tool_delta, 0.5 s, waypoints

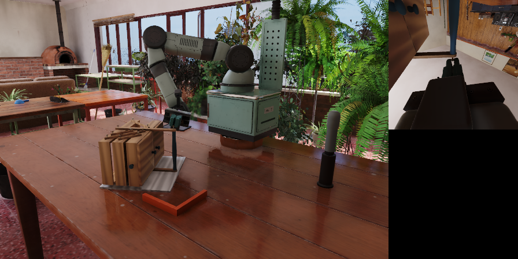R -68 224 903, -3 -6 -100, 98 21 -5, 6. Camera 1165, 0 27 96, 100 1 0

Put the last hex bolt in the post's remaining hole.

R504502499500500500514
